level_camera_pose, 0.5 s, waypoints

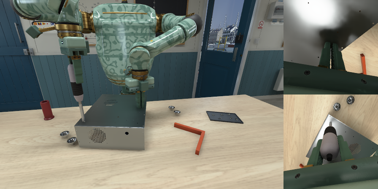R -209 98 419, -2 100 1, -64 -2 77, 31. L -10 244 524, 0 100 0, 89 0 45, 5. Base. Camera 364, 0 35 94, 100 1 0
R448525355498600501436498577031 L498561381500600500589500545005 B500500500

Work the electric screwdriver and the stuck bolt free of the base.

R448525354499600503437497577000 L498562381500600500589500545003
